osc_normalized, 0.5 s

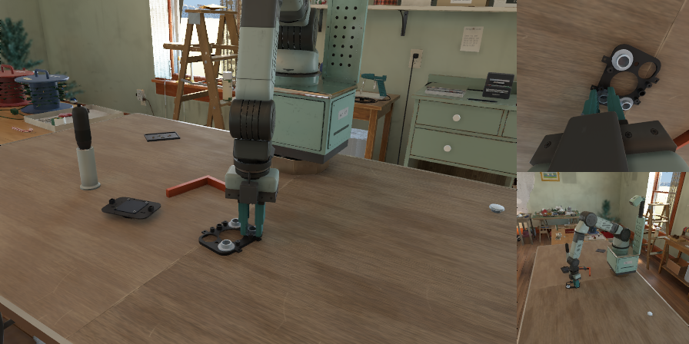R 437 118 22, -5 -2 -100, 39 -92 -1, 19. Camera 1023 478 414, -80 -48 -37, -52 85 3

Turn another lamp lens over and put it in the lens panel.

[0.001, -0.001, -0.003, 0.000, 0.000, 0.000, 0.27]
